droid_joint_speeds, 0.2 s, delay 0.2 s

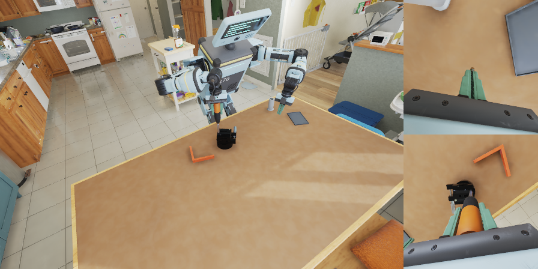R joints 134 63 -89 108 101 -101 76, 471 -340 1013, 1 0 -100, -51 -86 -1, 36. L joints 115 43 -99 105 93 -65 -4, 494 142 827, -1 -29 -96, 90 41 -13, 3. Torso joints 378. Base. Camera 1274 -815 1617, -71 32 -63, 48 87 -11

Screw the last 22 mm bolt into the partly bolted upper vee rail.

[0.01, 0.00, 0.01, 0.00, 0.00, -0.01, 0.00, 1.00, 0.04, -0.14, 0.00, -0.02, 0.12, 0.19, 0.77, 1.00, -0.006, 0.000, 0.000, 0.00]
